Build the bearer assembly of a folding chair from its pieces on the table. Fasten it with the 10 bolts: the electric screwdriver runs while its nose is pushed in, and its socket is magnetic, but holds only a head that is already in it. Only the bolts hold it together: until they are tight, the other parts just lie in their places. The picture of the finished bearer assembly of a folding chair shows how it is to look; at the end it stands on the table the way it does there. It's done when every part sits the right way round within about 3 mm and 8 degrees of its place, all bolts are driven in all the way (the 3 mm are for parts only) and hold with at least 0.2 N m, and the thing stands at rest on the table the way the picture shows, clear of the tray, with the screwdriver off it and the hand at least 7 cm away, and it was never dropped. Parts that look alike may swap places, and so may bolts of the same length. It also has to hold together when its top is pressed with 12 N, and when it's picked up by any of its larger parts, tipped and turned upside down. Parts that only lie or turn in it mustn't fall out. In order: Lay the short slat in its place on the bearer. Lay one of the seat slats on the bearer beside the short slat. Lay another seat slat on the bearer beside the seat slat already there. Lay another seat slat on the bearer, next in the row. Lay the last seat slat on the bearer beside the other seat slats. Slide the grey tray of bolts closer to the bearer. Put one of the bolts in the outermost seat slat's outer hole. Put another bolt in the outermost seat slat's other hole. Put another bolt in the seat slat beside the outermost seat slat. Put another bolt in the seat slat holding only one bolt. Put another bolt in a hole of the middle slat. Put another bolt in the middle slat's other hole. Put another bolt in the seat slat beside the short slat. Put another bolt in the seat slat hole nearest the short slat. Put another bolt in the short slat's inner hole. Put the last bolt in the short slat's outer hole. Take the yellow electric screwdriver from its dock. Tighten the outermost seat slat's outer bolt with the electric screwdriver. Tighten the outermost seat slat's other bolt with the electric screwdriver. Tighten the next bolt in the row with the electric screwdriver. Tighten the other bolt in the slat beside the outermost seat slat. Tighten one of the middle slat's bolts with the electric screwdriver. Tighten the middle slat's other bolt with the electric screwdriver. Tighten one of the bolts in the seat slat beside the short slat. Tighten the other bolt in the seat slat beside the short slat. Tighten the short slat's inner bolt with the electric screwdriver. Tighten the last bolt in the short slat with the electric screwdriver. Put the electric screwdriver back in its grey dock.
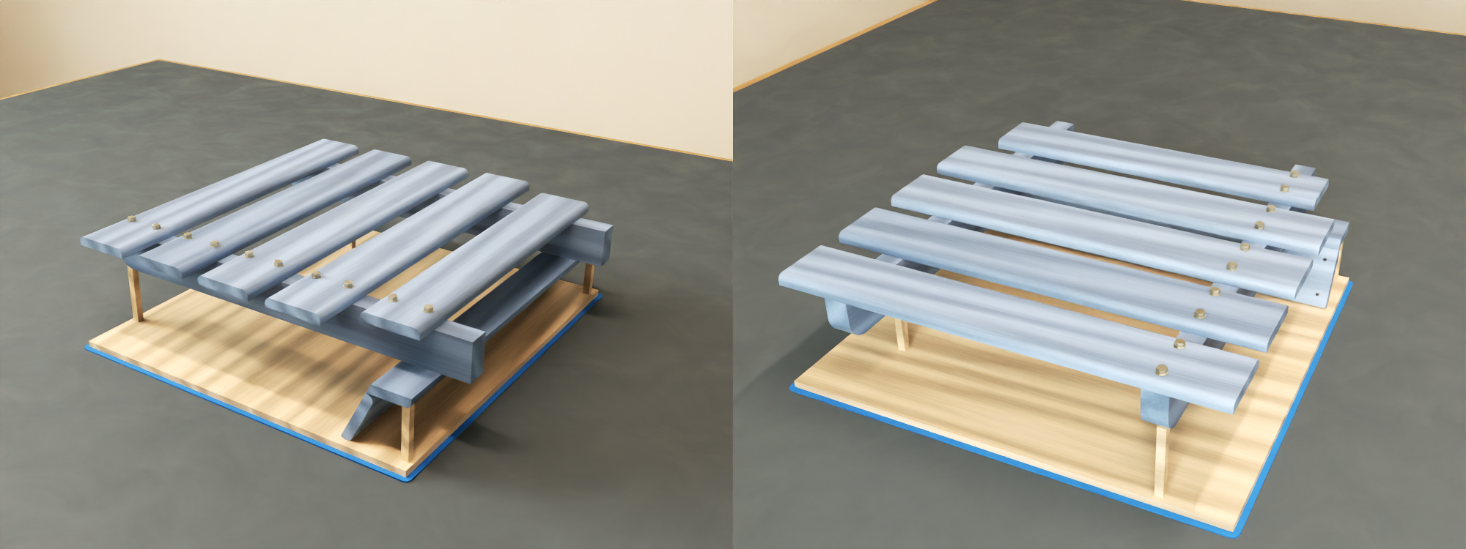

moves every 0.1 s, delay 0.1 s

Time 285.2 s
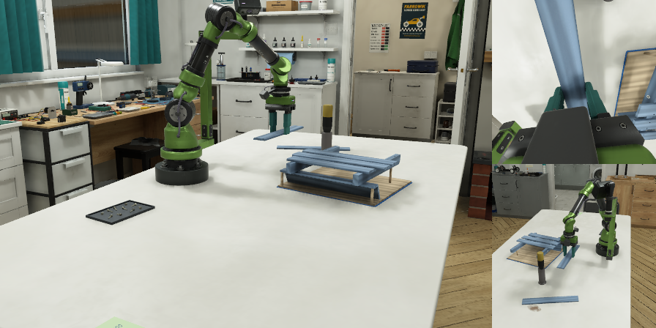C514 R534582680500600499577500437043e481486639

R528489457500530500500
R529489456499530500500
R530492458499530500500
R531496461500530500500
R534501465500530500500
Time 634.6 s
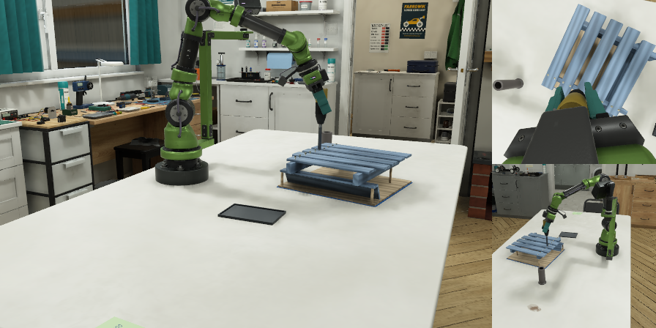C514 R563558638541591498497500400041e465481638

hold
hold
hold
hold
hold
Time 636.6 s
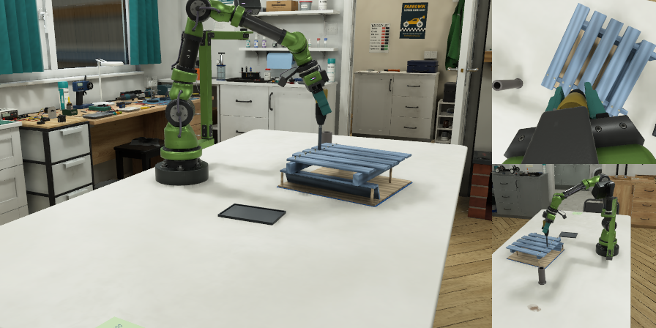C514 R563558638541591498497500400041e466481638

hold
R499507500
hold
hold
hold
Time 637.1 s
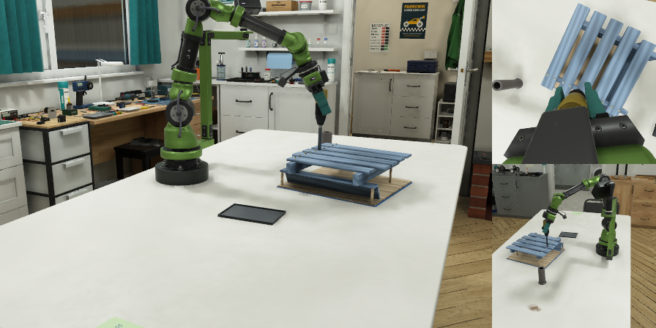C514 R563558638541591498497500400041e465481638

R500507500
hold
R499507500
hold
hold
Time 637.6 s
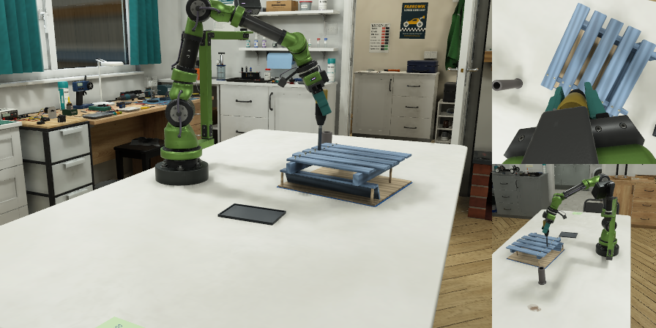C514 R563559638541591498496500400041e466481638

hold
R500507500
hold
hold
hold
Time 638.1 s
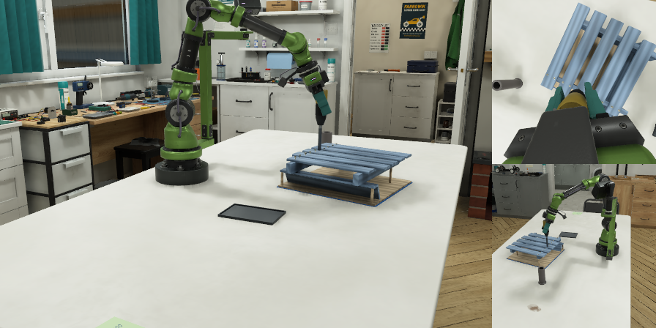C514 R563559638541591498497500400041e466481638

hold
hold
hold
hold
hold
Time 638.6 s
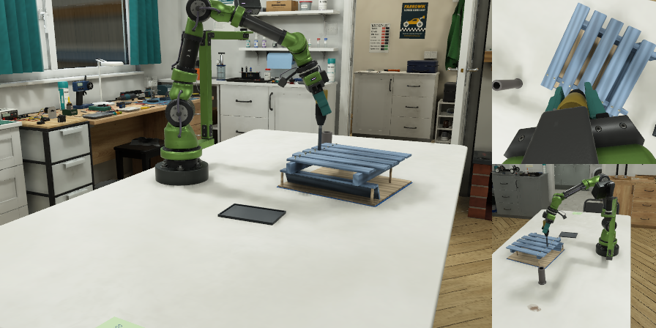C514 R563559638541591498497500400041e466481638

hold
hold
hold
hold
hold
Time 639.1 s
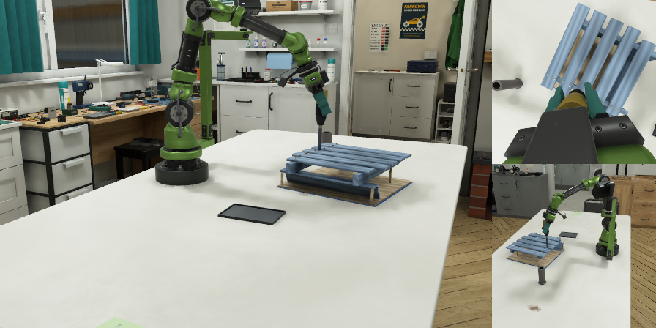C514 R563559638541591498497500400041e466481638

hold
hold
hold
hold
hold
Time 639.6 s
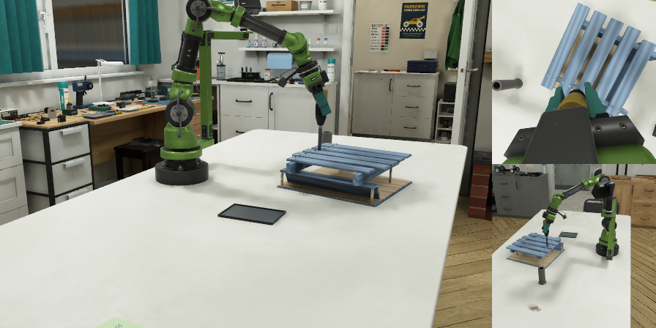C514 R563559638541591498497500400041e466481638

hold
hold
hold
hold
hold
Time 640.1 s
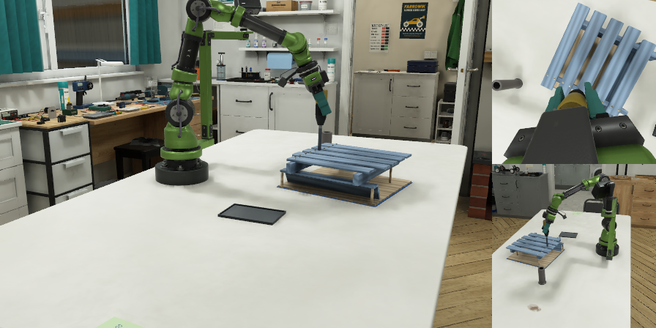C514 R563559638541591498496500400041e466481638

hold
hold
hold
hold
hold
